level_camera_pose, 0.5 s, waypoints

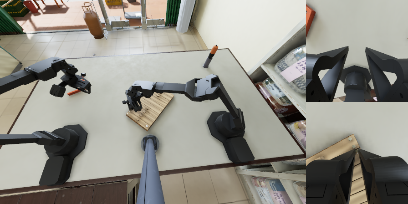R -142 616 303, -29 94 -17, -50 0 87, 6. L -385 503 360, 0 100 1, 92 1 -40, 34. Head -6 60. Camera 652, 0 87 50, 100 0 0
R464654326471594483450500587006 L404626340500600501592501460034 E500500

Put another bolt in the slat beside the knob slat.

R466655326453584473449499586002 L404626340499600500591501460033
